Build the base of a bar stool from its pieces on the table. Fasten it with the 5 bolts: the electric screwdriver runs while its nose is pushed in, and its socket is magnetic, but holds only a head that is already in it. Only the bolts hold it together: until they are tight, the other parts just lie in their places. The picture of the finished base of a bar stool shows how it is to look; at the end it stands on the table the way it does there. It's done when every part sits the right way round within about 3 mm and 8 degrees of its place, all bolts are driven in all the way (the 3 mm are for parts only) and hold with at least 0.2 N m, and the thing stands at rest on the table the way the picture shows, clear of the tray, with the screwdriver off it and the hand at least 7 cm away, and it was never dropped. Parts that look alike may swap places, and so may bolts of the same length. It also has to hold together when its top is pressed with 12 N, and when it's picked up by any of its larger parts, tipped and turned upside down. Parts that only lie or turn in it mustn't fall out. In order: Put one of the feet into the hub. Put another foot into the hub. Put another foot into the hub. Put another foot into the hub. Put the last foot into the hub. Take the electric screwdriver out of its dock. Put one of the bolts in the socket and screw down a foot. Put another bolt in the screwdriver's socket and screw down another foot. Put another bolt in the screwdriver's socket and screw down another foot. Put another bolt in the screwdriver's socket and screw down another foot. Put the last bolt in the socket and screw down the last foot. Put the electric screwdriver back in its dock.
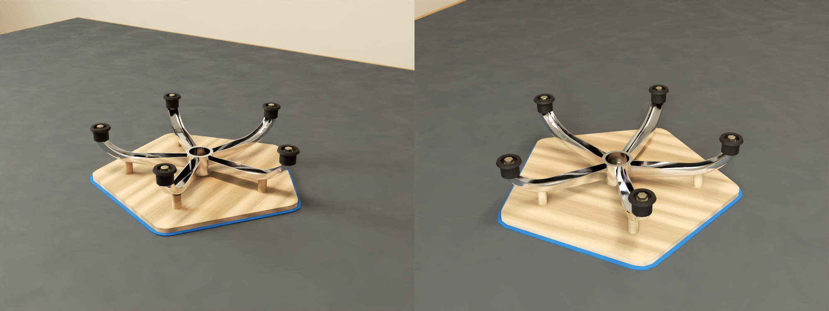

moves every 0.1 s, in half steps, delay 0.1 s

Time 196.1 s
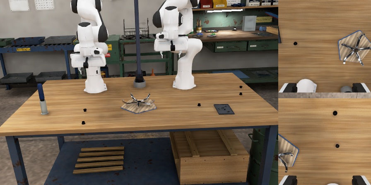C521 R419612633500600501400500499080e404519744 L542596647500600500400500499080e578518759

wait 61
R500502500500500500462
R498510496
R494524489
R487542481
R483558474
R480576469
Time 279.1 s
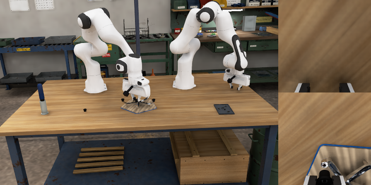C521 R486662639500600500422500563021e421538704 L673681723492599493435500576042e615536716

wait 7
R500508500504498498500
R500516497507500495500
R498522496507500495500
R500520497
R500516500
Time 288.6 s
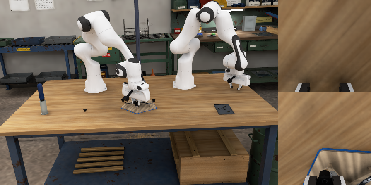C521 R486668639502600504422499562021e421542700 L673681723492599493435500576042e615536716

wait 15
L502500501
R502502504 L510500506501500498500
R502504507 L521502513503500497500
L534502519505500494500
R502504504502500501517 L541504526506500490500
L546504530508500488500
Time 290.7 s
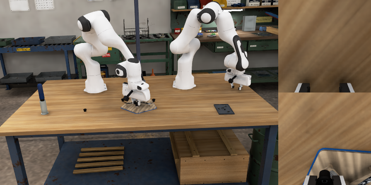C521 R486668639502600503422500562021e421542700 L677681726494600495435500576042e617538715

L542504534508500491500
R500500503 L537500527
L528498522
L519496514
L512498511
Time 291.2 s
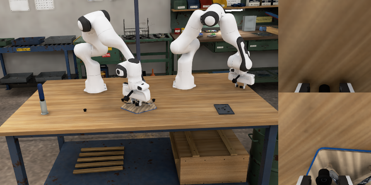C521 R486669640502600504422499562038e422542700 L687682733500600500435500576042e621541714

L505498507
hold
hold
L500500500500500500460
L500500500500500500460
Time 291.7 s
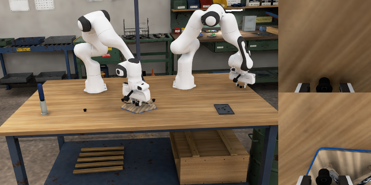C521 R486669640502600504422499562038e422542700 L689681735500600500435500576042e622541715

L500500500500500500460
L500500500500500500462
hold
hold
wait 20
R500494500 L500494497
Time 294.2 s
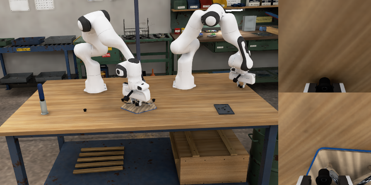C521 R486669640502600504422499562038e422542700 L689681735500600500435500576022e622541715

R500484497 L500482497
R497464497500500500504 L497462492
R490446499e478472526 L489440482500502500500
R475436502498492499500 L473432463500504500500
R451440505498478499500 L454438446500506500500e424450532
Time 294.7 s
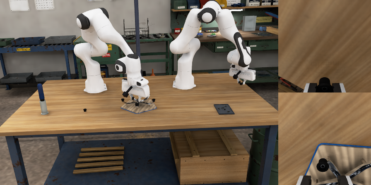C521 R485660640502600504421499562042e419538703 L687672732500600500436500577022e616536717

R435454504497468497500 L439454430500508500500
R425476501497464497500 L432468419500510500500
R423496497498460499500 L429482414502510501500
R427506495498458499500 L428492413502512501500
R430510498496458499500 L429498414500512500500
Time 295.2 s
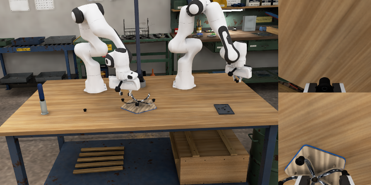C521 R467653640503600502406502534042e411530713 L671663712500600500442500581022e599525726

R432514499496458499500 L429500414500512500500e469494502
R432518499496456499500 L425498418500512500500
R433520500496456499500 L418494423499514502500
R433520500494456500500 L416490429497514500500e484488534
R433520500493456499500 L413490435499514502500
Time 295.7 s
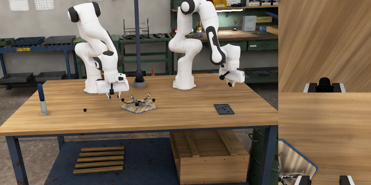C521 R450657639505600500400505493042e405528714 L651662691500600500451500587022e591523729

R439520500496460499500 L420492446500514500500e489492525
R451520502497468500500 L431494461500512500500e471496506
R460518500496472502500 L440494469499510502500
R459518501494472500500 L438492470499510502500
R449524498494468500500 L420494470500512500500
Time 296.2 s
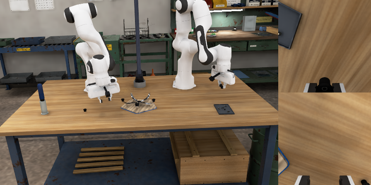C521 R436662639506600497408504461042e399529713 L633660679500600500460500592022e585521733

R439534497494462500500 L403496471501514498500
R438542498494460500500 L395498474502516501500
R442544500494464500500 L394498476502516501500
R449544506496468502500 L388496479502516501500
R455544509497474500500 L387494481499516502500
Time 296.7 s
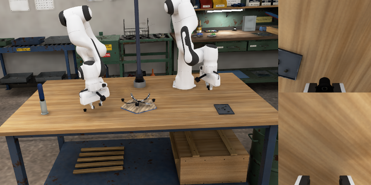C521 R421671639507600495427502432042e390533708 L607659672501600500472500596022e568522735

R468542512497482500500 L389496478499516502500
R478538513497488500500 L392498475502516501500
R489530509 L392496475502516501500
R492520506 L394494476500516503500
R497510503 L397494478499516502500
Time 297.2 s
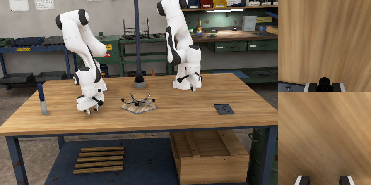C521 R414681641508599494436500423042e386539702 L579658666501600500485500599022e555524742

L398494480499516502500
L397494484500516500500
L393496489502516501500
L391496494500516503500e490504505
L392496499499514502500
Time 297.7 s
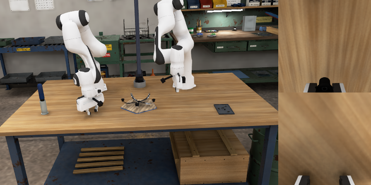C521 R414682642508599494436500423042e386539701 L551656662501600501499499600022e549526745

L393492510499514502500
L391490521500514500500
L396492531502512501500
L399496539502512501500e485506529
L403498548499512502500
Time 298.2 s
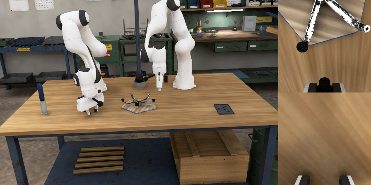C521 R414682642508599494436500423042e386539701 L523655666500600501511499599022e545527751

L403498553499512502500
L404498555500512500500e485508532
L404500552502510501500
L401500552502510501500e476516530
L405502547502508501500
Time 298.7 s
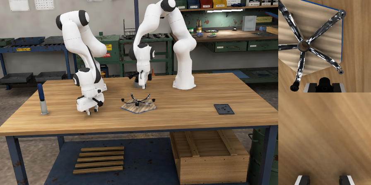C521 R414682642508599494436500423042e386539701 L498654680500600500521500598022e541530759

L411508547500508500500
L425516540499506502500
L444524531
L466530518e471524509
L485528508
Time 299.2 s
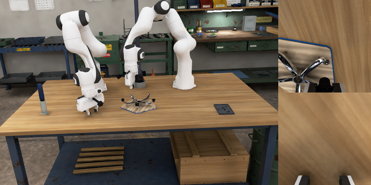C521 R414682642508599494436500423042e386539701 L478658690501600500526500597022e533535765

L496522502
hold
hold
hold
hold
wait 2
